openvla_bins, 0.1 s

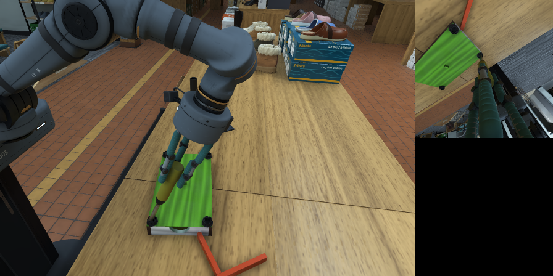R -79 86 583, -41 76 51, 5 57 -82, 34. Base. Camera 610, 2 -82 -57

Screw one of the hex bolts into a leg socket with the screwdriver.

130 129 129 128 125 132 49 128 128 128
